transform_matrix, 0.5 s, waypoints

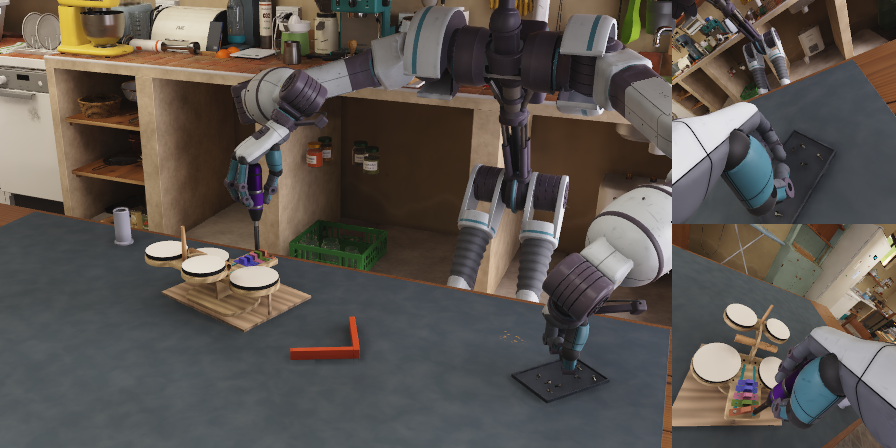R 622 -404 964, 0 -5 -100, 80 -60 3, 24, tips 22 36 153, 34 79 154, 9 81 154. L 731 305 788, -4 2 -100, 91 41 -3, 0, tips 24 -45 133, 27 -72 136, 9 -54 93. Base. Camera 2017 472 1547, -84 -41 -37, -44 90 0
right matrix: 0.604 0.797 0.004 0.622 0.796 -0.603 -0.050 -0.404 -0.038 0.033 -0.999 0.964; gripper: 0.024; thumb: 0.022 0.036 0.153; index: 0.034 0.079 0.154; middle: 0.009 0.081 0.154
left matrix: -0.408 0.912 -0.040 0.731 0.912 0.409 0.021 0.305 0.036 -0.028 -0.999 0.788; gripper: 0.000; thumb: 0.024 -0.045 0.133; index: 0.027 -0.072 0.136; middle: 0.009 -0.054 0.093
base: 0.000 0.000 0.000

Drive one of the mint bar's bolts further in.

right matrix: 0.277 0.961 0.023 0.621 0.961 -0.276 -0.035 -0.407 -0.027 0.031 -0.999 0.964; gripper: 0.009; thumb: 0.022 0.059 0.146; index: 0.032 0.072 0.152; middle: 0.009 0.069 0.149
left matrix: -0.408 0.912 -0.040 0.731 0.912 0.409 0.022 0.305 0.036 -0.028 -0.999 0.788; index: 0.027 -0.072 0.135; middle: 0.009 -0.055 0.092
